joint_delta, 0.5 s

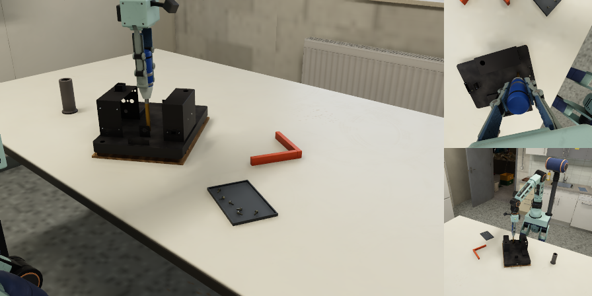R joints -19 20 -33 110 14 54 36, 465 -71 196, 0 0 -100, -84 -54 0, 36. Torso joints 312. Base. Camera -203 -953 514, 66 62 -42, 69 -73 0

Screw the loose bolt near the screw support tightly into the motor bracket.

R502504502502503494498464 B500500500
